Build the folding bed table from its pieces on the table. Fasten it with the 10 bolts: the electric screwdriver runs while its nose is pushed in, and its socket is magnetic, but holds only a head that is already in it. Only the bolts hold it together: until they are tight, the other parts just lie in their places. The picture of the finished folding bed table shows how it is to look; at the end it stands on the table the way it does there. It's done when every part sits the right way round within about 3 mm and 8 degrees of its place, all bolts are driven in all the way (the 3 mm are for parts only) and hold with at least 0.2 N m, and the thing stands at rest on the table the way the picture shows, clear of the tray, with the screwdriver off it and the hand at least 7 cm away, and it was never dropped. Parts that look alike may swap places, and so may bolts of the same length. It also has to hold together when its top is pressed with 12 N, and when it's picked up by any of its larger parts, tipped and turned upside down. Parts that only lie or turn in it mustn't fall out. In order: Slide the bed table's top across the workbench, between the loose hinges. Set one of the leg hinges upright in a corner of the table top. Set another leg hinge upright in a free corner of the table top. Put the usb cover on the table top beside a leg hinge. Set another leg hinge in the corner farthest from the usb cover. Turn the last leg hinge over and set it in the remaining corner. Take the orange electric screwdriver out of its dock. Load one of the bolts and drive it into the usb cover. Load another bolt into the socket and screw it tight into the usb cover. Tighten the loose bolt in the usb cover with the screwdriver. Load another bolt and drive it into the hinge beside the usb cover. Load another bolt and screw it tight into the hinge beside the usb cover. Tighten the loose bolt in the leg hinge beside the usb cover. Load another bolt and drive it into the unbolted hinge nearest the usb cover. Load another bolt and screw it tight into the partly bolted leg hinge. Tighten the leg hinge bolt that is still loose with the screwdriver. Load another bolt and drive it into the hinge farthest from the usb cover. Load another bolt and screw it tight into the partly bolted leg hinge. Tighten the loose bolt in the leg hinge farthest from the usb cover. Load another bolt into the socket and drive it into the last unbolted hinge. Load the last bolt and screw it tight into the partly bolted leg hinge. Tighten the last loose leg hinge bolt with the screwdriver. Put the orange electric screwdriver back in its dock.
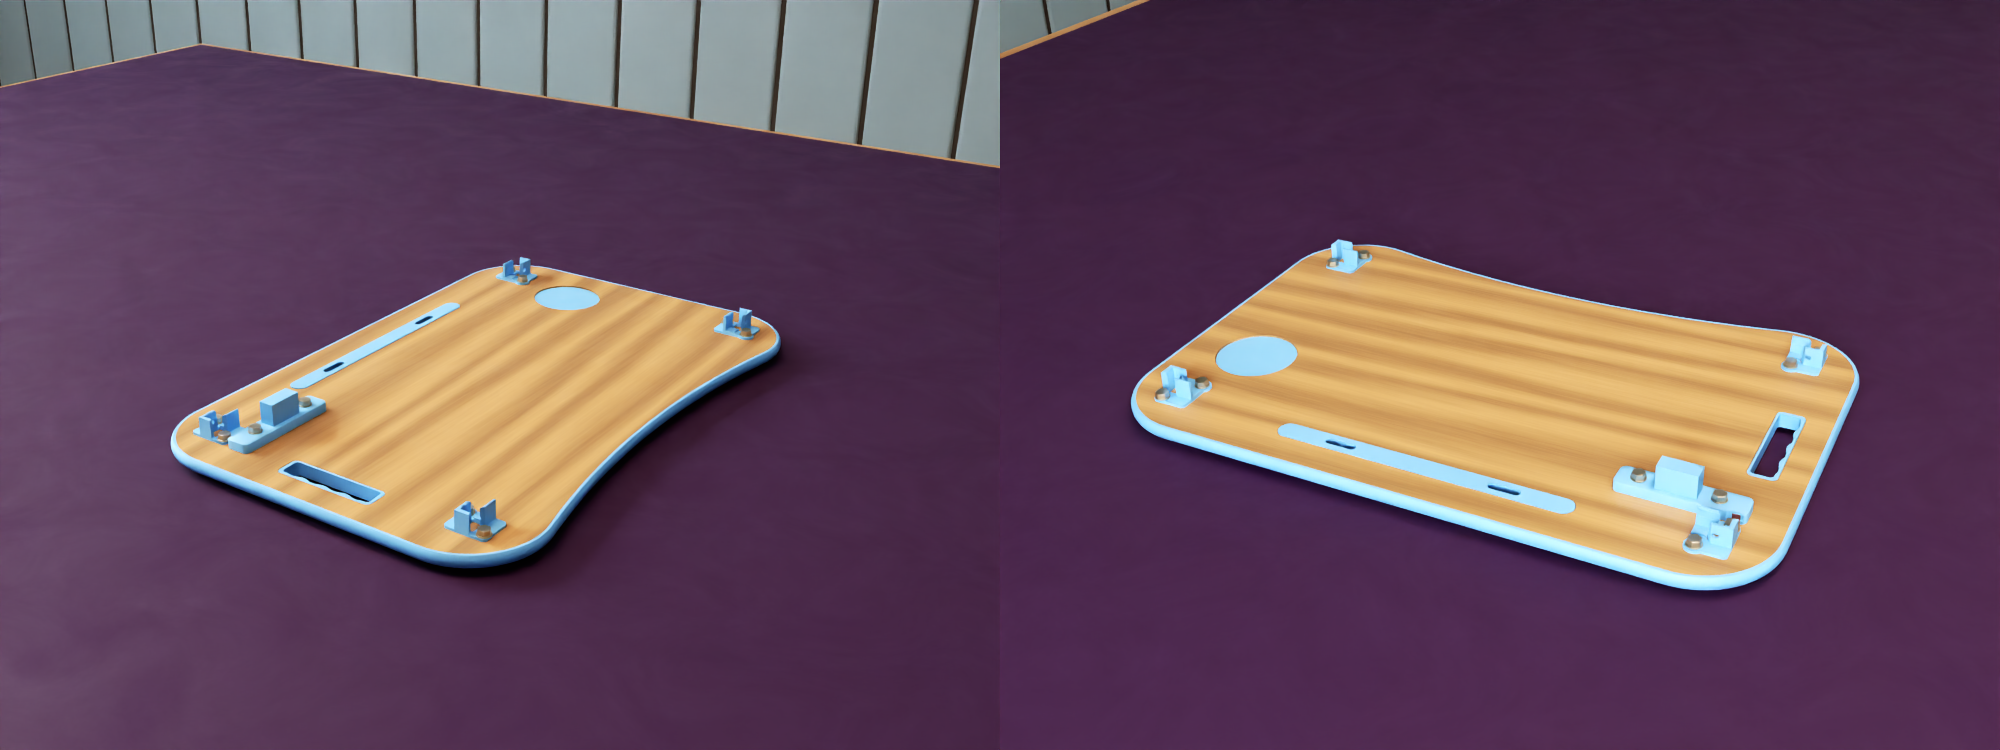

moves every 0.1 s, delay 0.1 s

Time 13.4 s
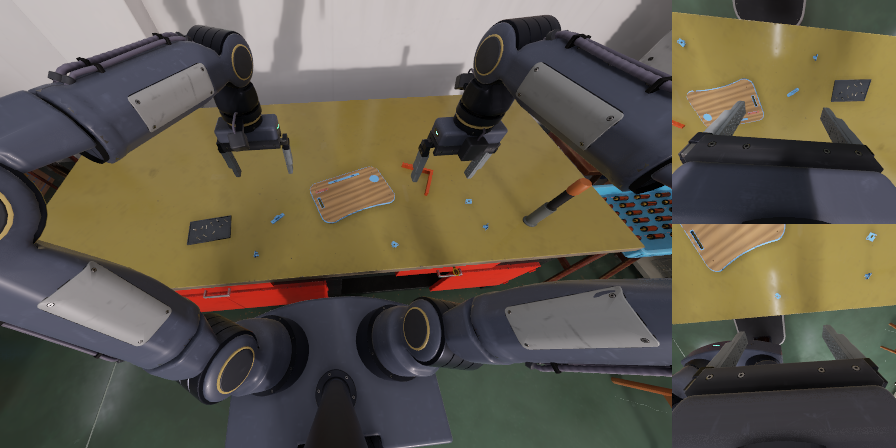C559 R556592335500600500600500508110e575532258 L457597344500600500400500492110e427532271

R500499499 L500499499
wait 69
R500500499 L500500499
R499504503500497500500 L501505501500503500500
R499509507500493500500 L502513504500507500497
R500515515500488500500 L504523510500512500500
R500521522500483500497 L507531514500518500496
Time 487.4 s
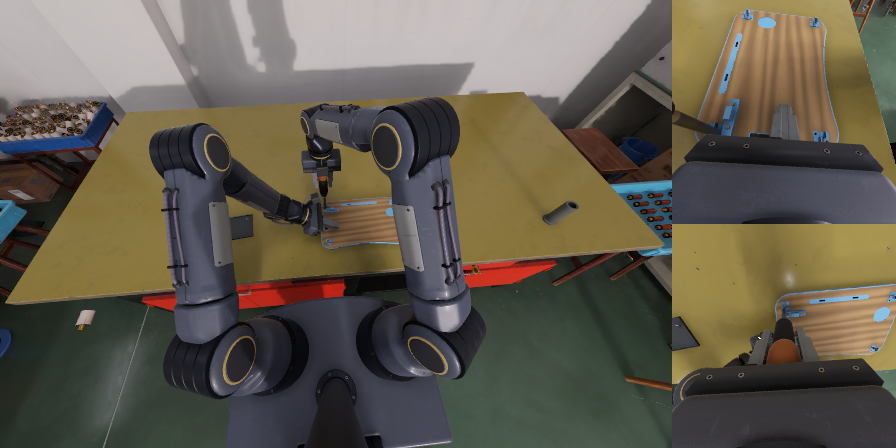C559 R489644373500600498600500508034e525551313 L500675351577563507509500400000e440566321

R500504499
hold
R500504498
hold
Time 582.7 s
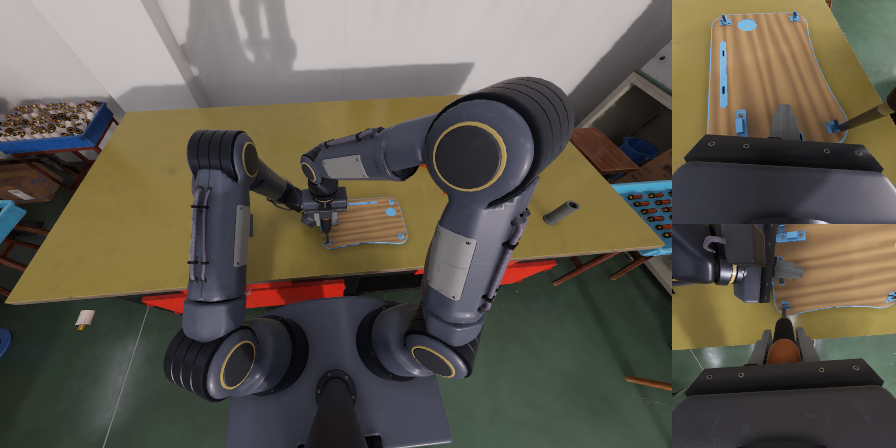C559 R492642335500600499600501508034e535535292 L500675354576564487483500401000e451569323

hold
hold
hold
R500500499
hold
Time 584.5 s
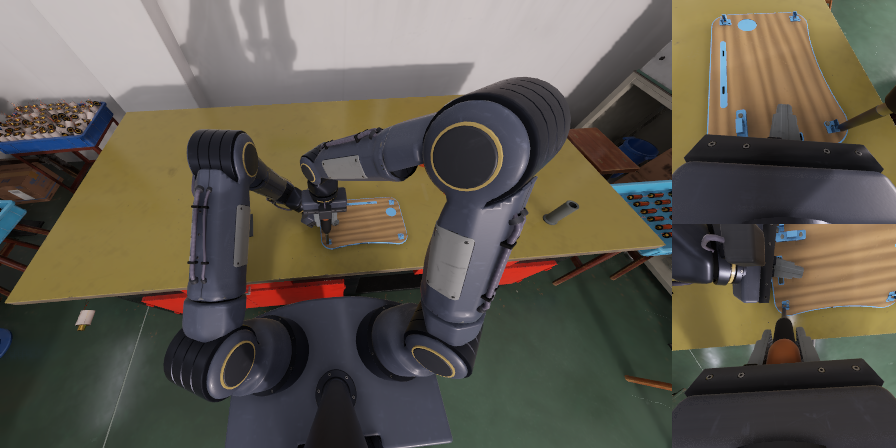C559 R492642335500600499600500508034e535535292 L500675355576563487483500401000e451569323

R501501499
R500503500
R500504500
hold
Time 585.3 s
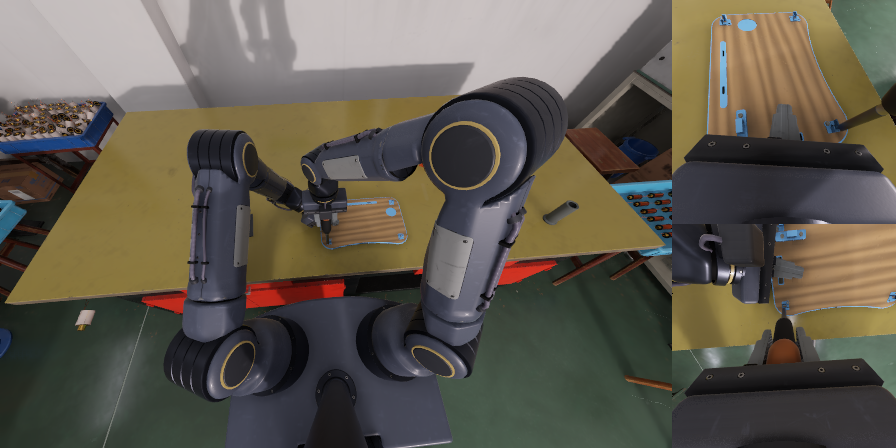C559 R492643335500600498600500508034e534535293 L500675355576564487483500401000e451569324

hold
hold
hold
hold
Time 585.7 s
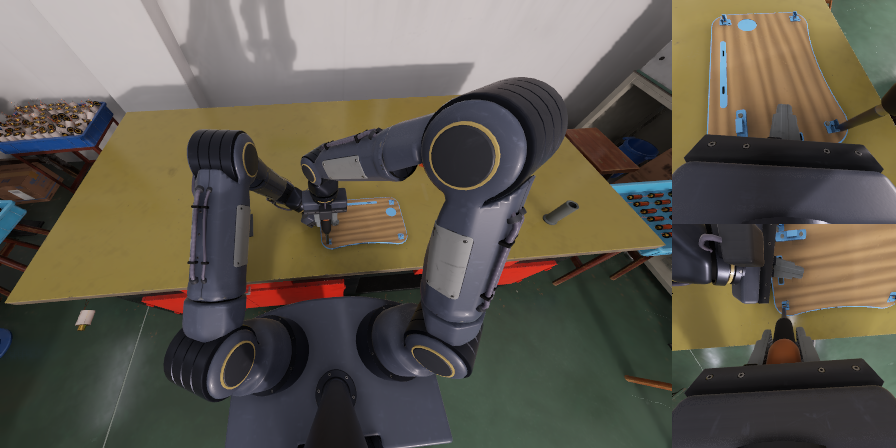C559 R492643335500600498600500508034e534535293 L500675355576564487483500401000e451569324

hold
hold
hold
hold
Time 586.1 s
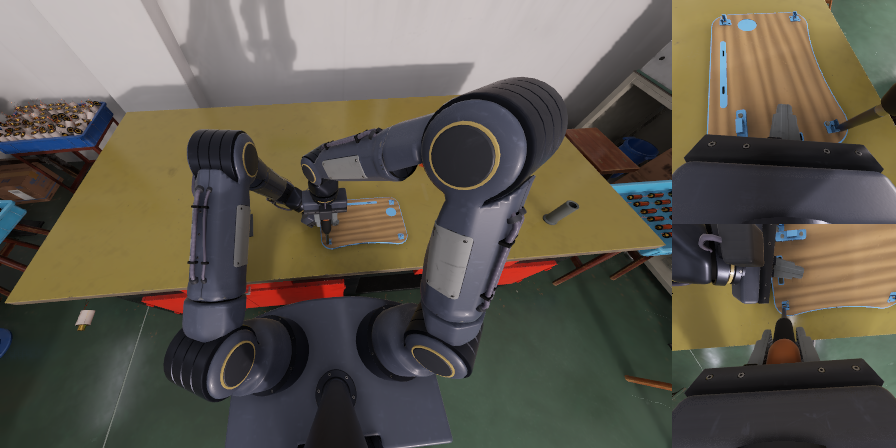C559 R492643335500600498600500508034e534535293 L500675355576564487483500401000e451569324

R500502499
R500504499
R501505499
hold
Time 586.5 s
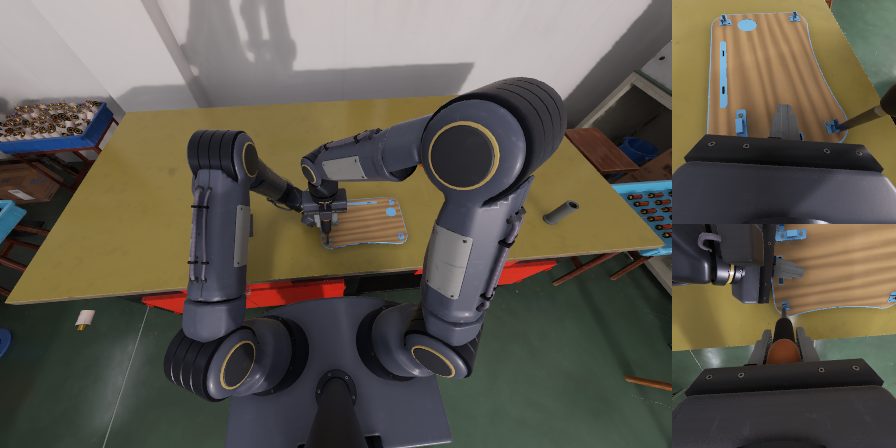C559 R492644335500600499600500508034e534535293 L500675355576564487483500401000e451569324

hold
hold
hold
hold
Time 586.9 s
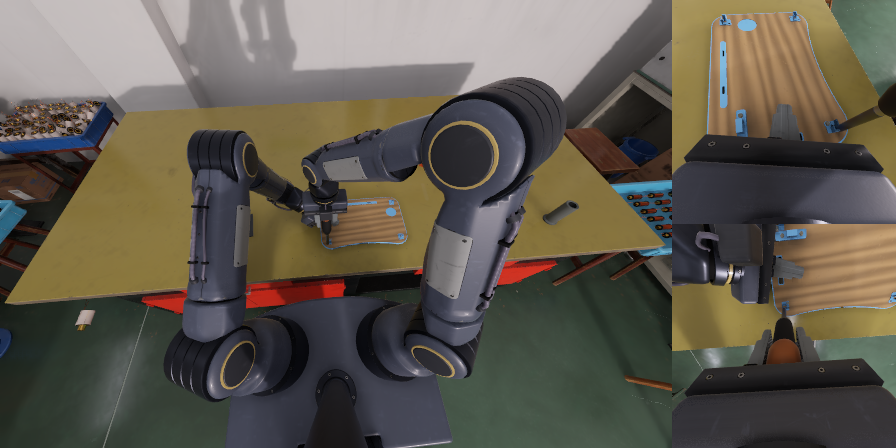C559 R492644335500600499600501508034e534535293 L500675355576564487483500401000e451569324

hold
hold
hold
R500503499
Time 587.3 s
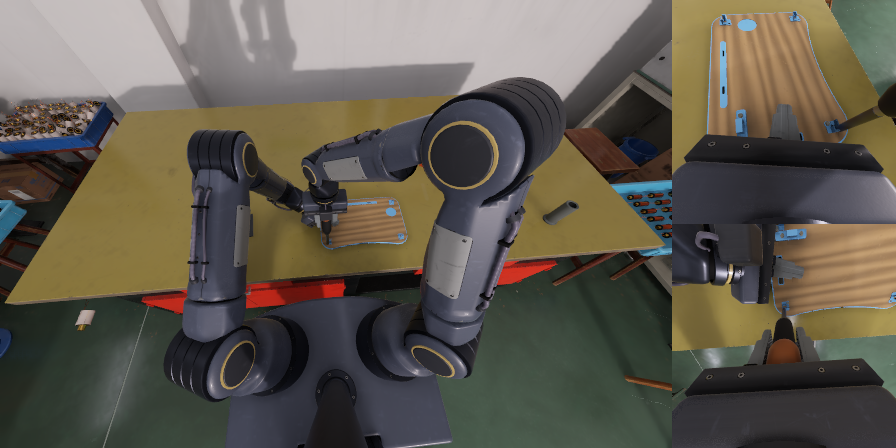C559 R492644335500600499600501508034e534535293 L500675355576564487483500401000e451569324

hold
R500503499
hold
hold
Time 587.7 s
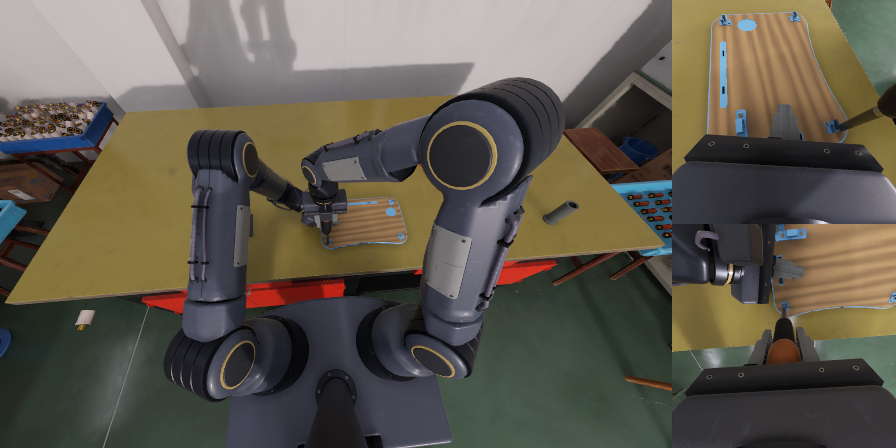C559 R492644335500600499600500508034e534535293 L500675355576564487483500401000e451569324

hold
R500503500
hold
hold
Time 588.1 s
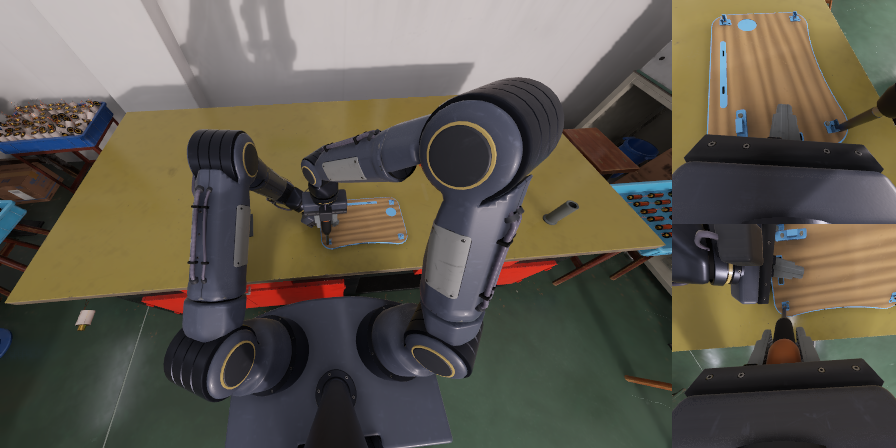C559 R492644335500600498600500508034e534535293 L500675355576564487483500401000e451569324

hold
R501503500
hold
hold
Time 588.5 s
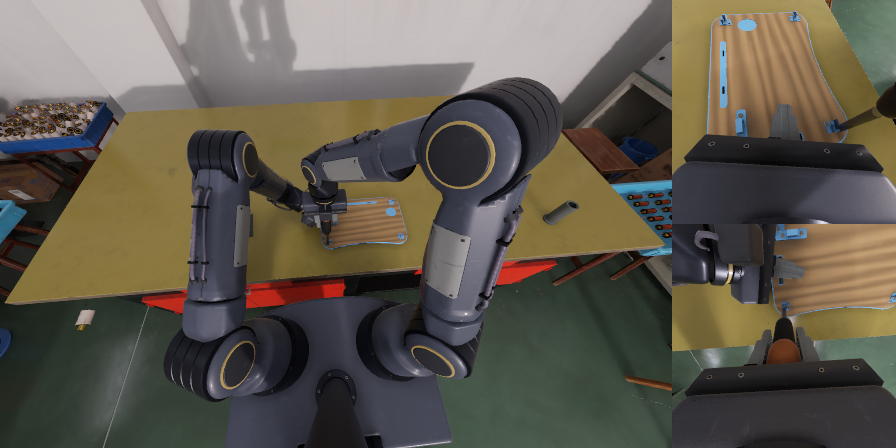C559 R492644335500600498600501508034e534535293 L500675355576564487483500401000e451569324

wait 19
R500502499
R500499499
R500495499
R500492499
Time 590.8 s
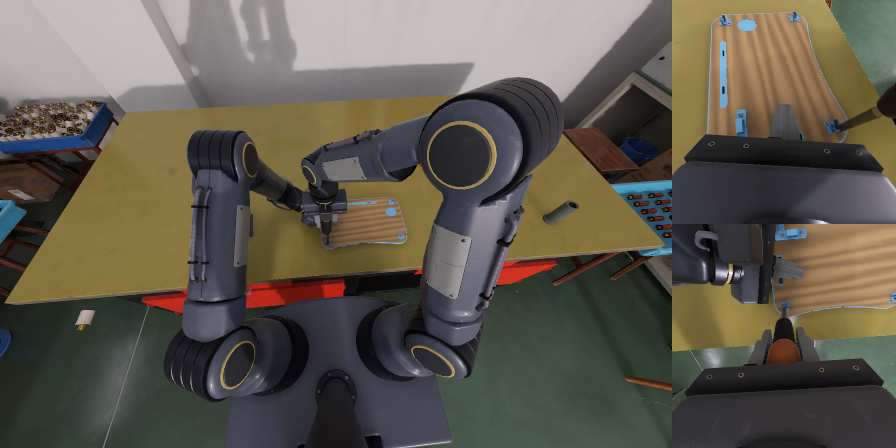C559 R492644335500600499600500508034e534535293 L500675355576563487483500401000e451569324

R500490500
R499488500
R500491500
R502493501
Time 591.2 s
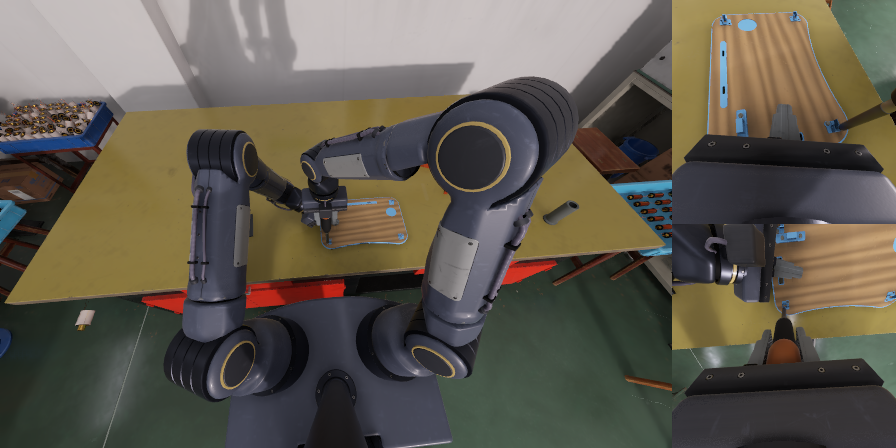C559 R492640335500600499600501508034e536534291 L500674355576564487483500401000e451569323

R503495503501500500500
R504495504
R504495504502500500500
R504494504
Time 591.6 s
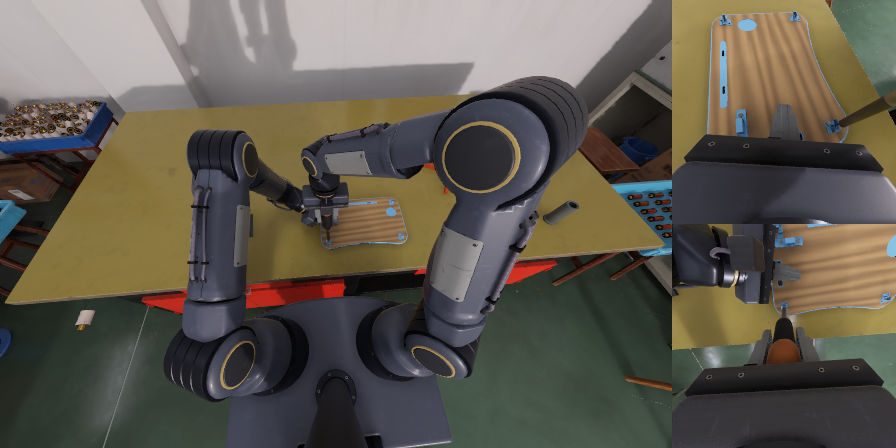C559 R493638337500600500600500508034e537534290 L500675355576564487483500401000e451569323

R504495503502500501500
hold
R501498500500500500500
R500498499
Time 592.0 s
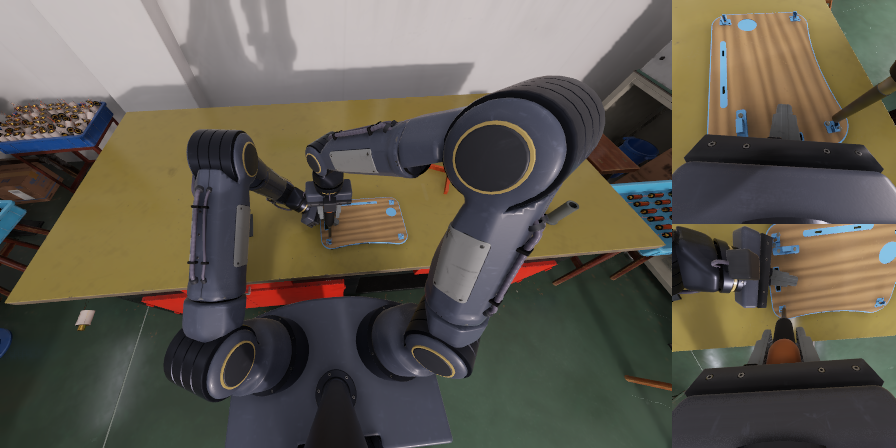C559 R494637338499600502600501508034e538533290 L500675355576564487483500401000e451569323

hold
hold
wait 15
R500500499
R500504499
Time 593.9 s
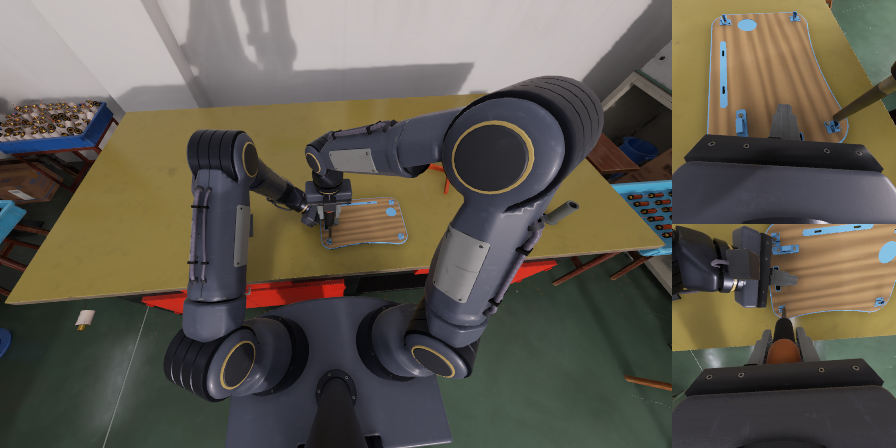C559 R494637338499600502600501508034e538533290 L500675355576564487483500401000e451569323

R500508499
R500510499
R500509499
R500505499
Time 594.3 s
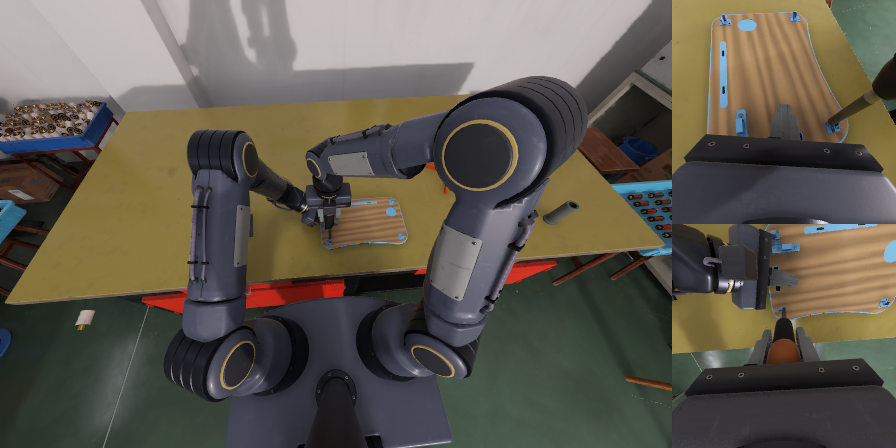C559 R494642338499600501600501508034e536534292 L500675354576564487483500401000e451569323

R500503500
R500502500
R501501499
hold
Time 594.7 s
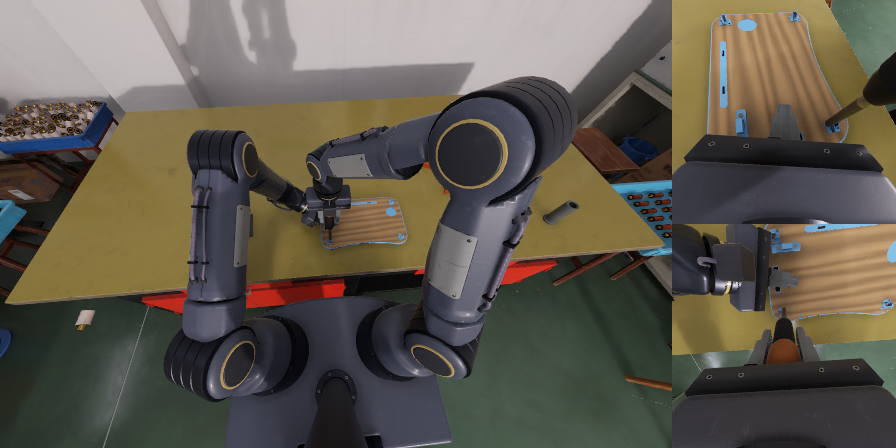C559 R494643338499600502600501508034e536535293 L500675355576564487483500401000e451569323

hold
hold
R500501499
hold
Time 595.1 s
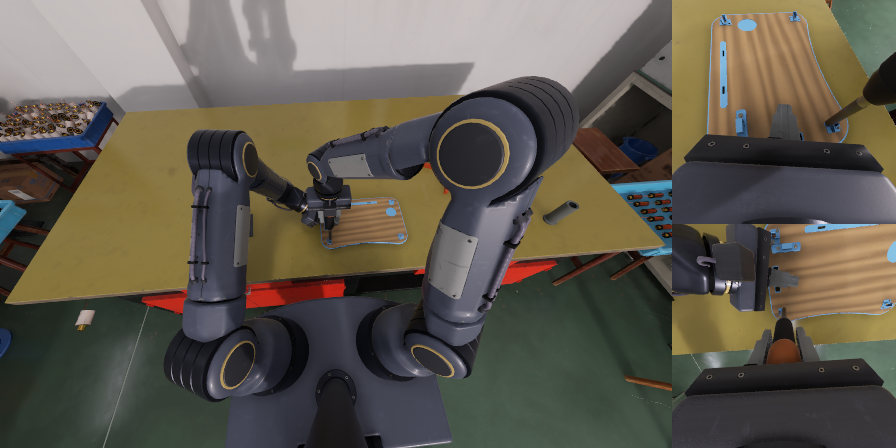C559 R494643339499600502600501508034e536535293 L500675355576564487483500401000e451569323

R500500498
hold
hold
R501500499
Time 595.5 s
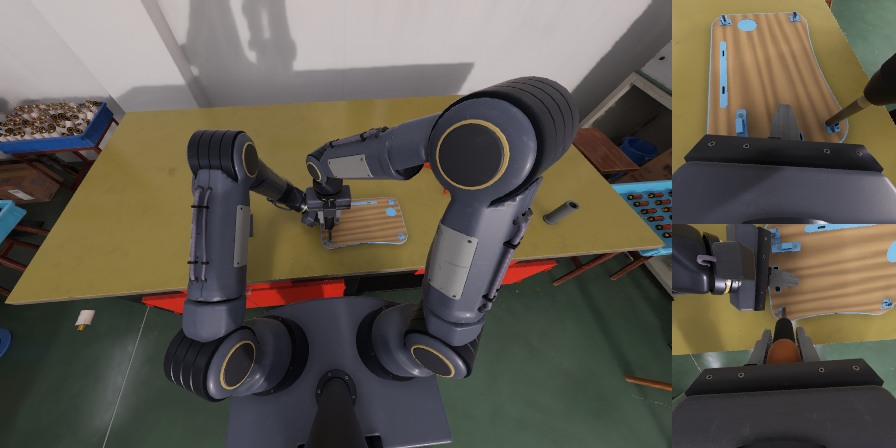C559 R494643338499600502600501508034e536534292 L500675355576564487483500401000e451569323

R502501500
hold
hold
R500501500
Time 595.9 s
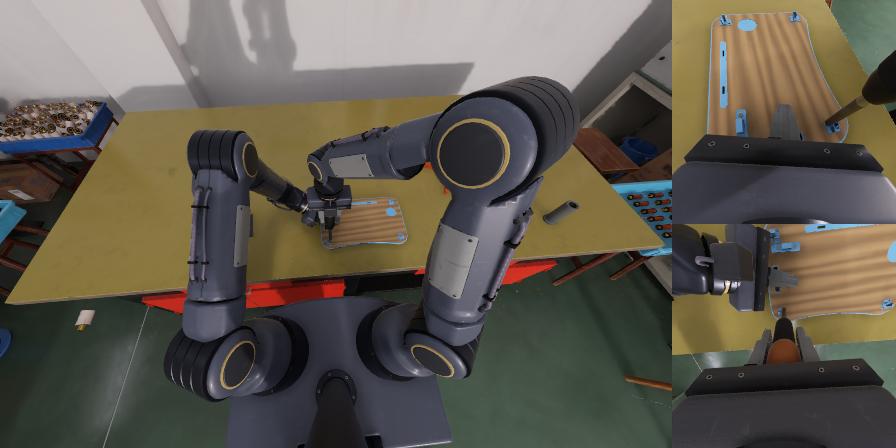C559 R494643338499600501600501508034e536535293 L500675355576564487483500401000e451569323

R500502499
R500504499
R500505499
hold
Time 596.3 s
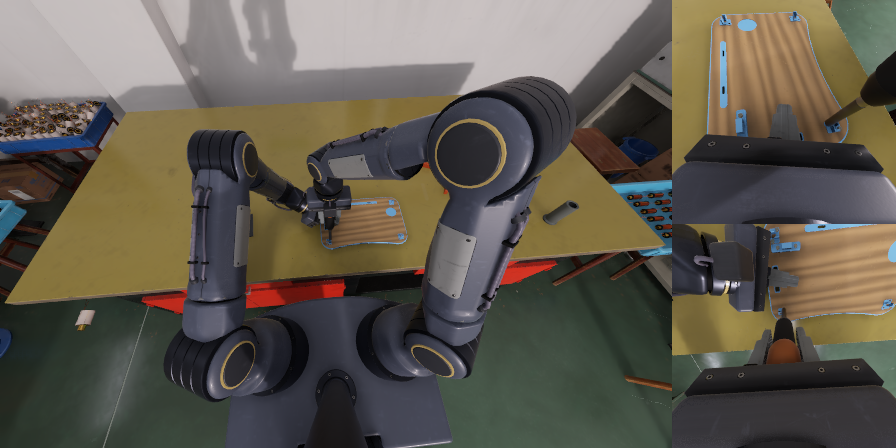C559 R494644339499600502600501508034e536535293 L500675355576564487483500401000e451569324

hold
hold
hold
hold
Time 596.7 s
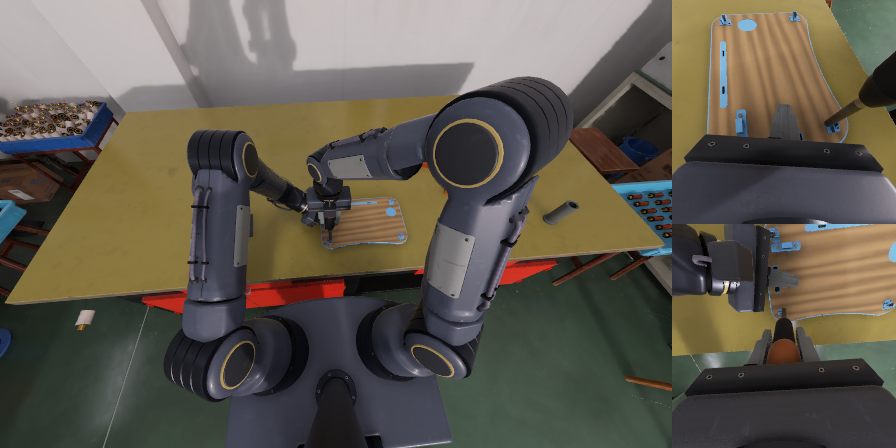C559 R494644339499600502600501508034e535535293 L500675355576564487483500401000e451569324

hold
hold
hold
hold
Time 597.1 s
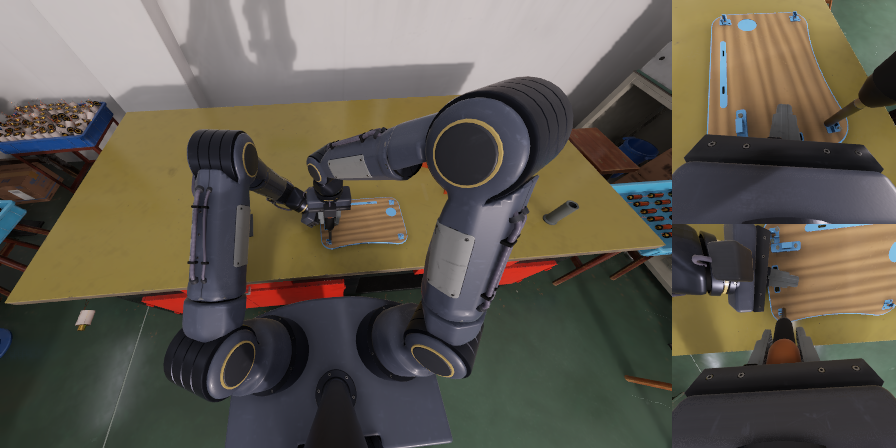C559 R494644339499600502600501508034e535535293 L500675355576564487483500401000e451569324

hold
R501503499
R501504499
hold
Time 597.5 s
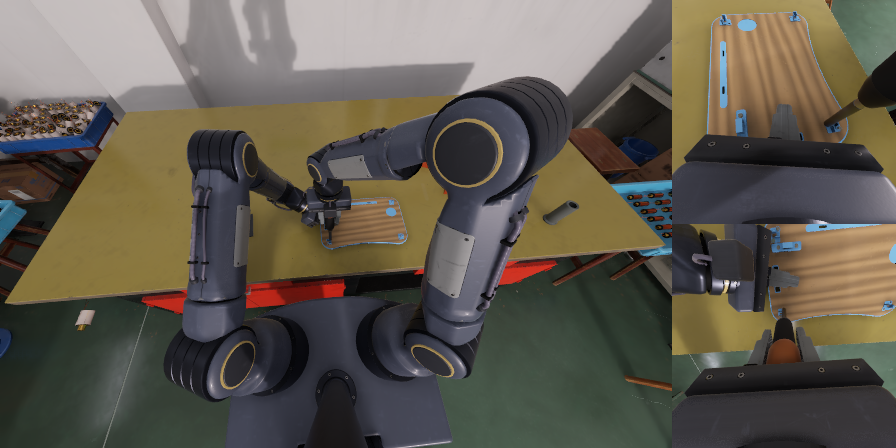C559 R494644339499600502600501509034e535535293 L500675355576564487483500401000e451569324

hold
R500503499
hold
hold
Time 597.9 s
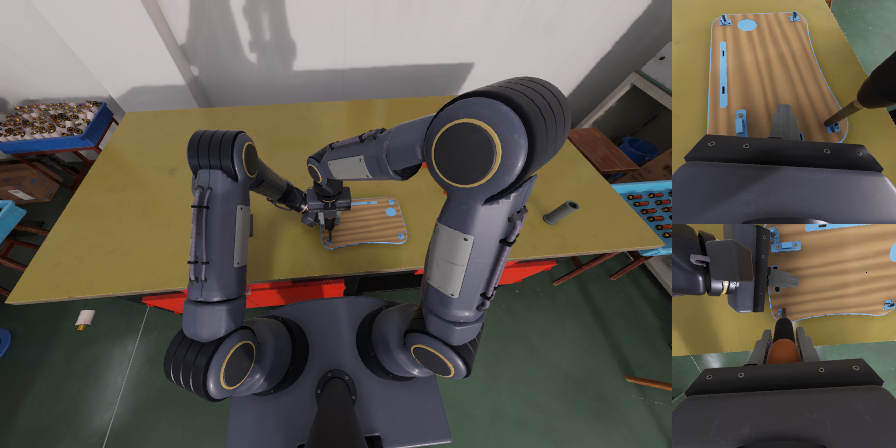C559 R494644339499600502600501508034e535535293 L500675355576564487483500401000e451569324

hold
hold
hold
hold
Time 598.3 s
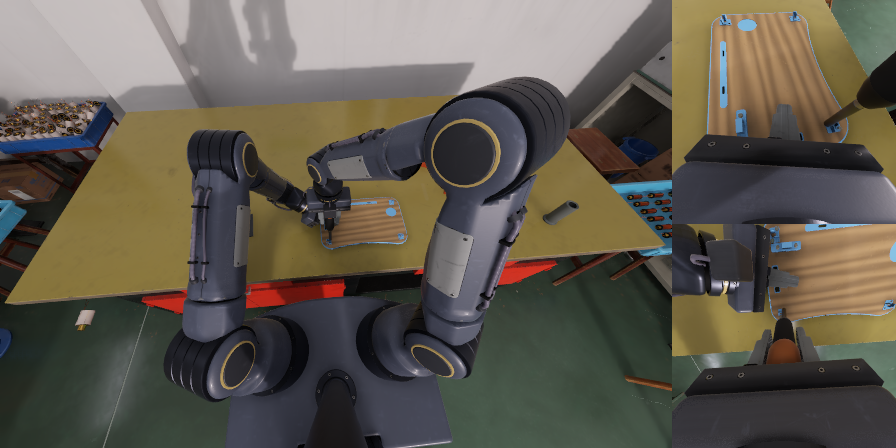C559 R494644339499600502600501508034e535535293 L500675355576564487483500401000e451569324

hold
hold
hold
hold
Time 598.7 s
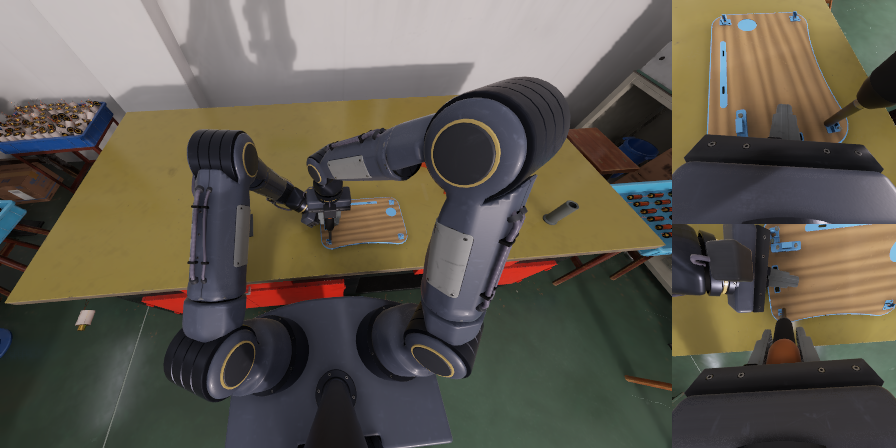C559 R494644339499600502600501508034e535535293 L500675355576564487483500401000e451569324

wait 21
R501501499
R501498499
R500495499
R499492499
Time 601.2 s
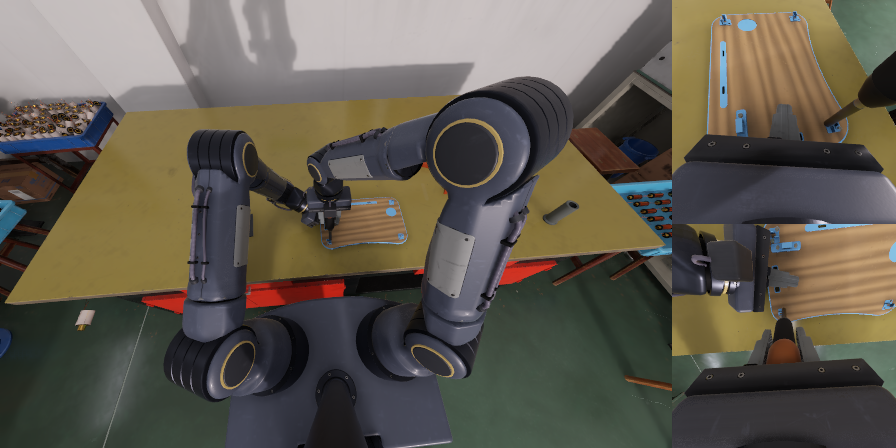C559 R494643338499600502600501508034e536535293 L500675355576563487483500401000e451569323

R499488499
R500487499
R500490499 L499501498
R500490499 L499497498e505498498
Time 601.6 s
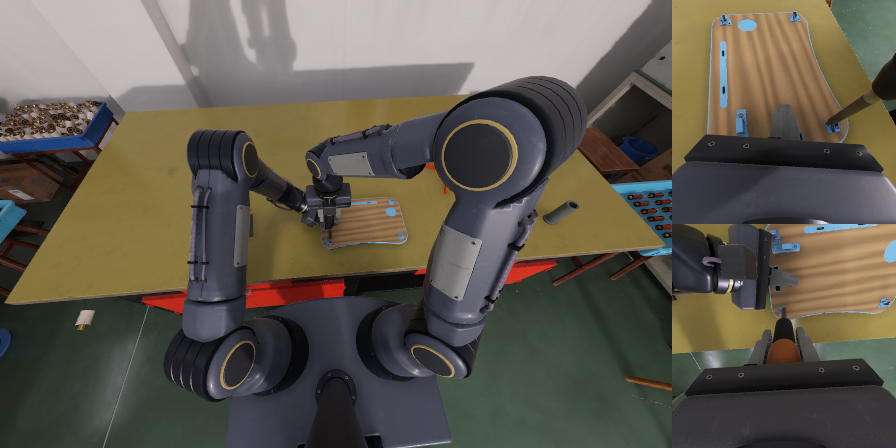C559 R494640338499600501600501508034e537534291 L500674354576564487483500401000e451569323

R503487501 L498491498500501501507
R510481504 L494483498501502502500
R518476508 L485480498501503504500
R527472512 L474480498501505506500
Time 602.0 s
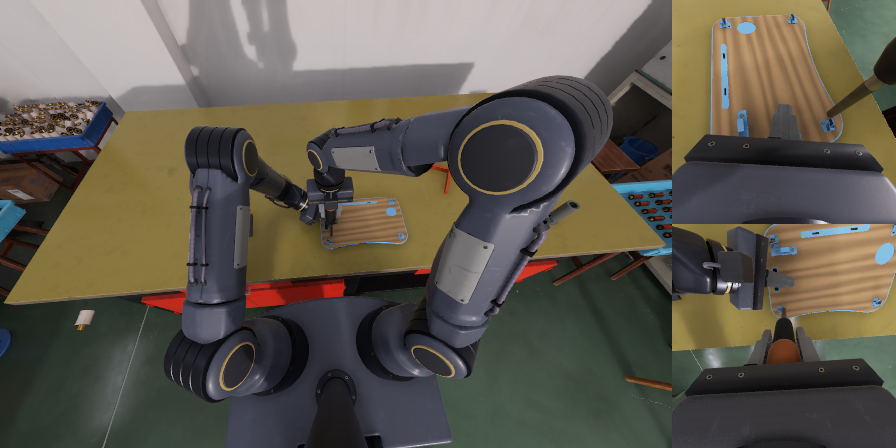C559 R497633340499600501600501508034e543532288 L498669354574566486481500402004e452563320

R535471515 L463483498502508508500
R539472517499500500500 L453487499503510510500
R538473518 L447491498504511512500
R534475517 L445495497504511513500e497492495
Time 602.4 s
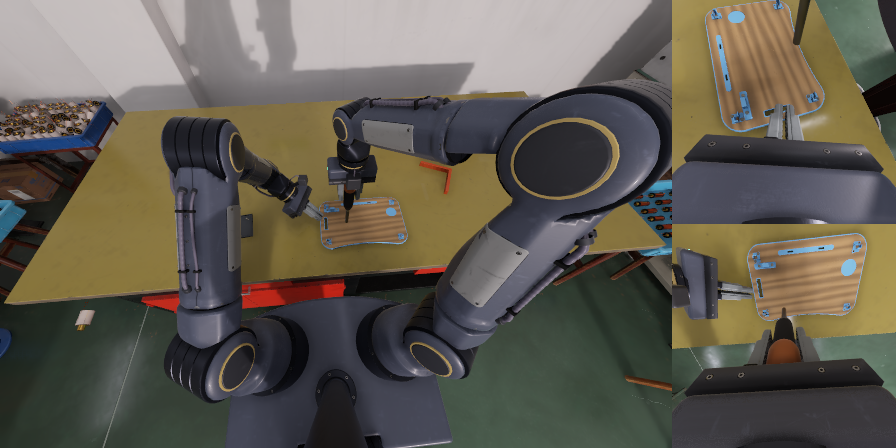C559 R512621347499600501600501508034e552531285 L480663354563575480469501405004e449557315

R527479514 L444498497504511512500
R519486510 L442499497505512512500
R511492505 L440501498506512512500
L441501498506511511500e493499498
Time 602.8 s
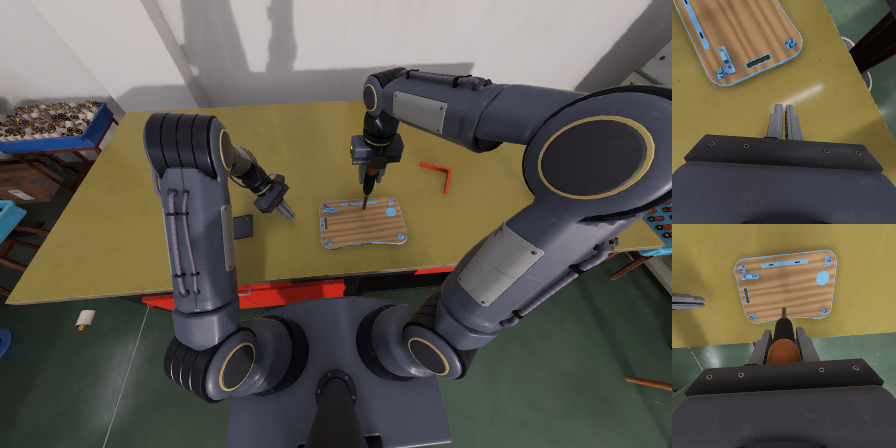C559 R523614352499600500600501508034e556531284 L455662353544587477453501412004e445555313

L441501498507511511500
L441501498508511511500
R500498499 L441502498508511511500
L442503498508511511500
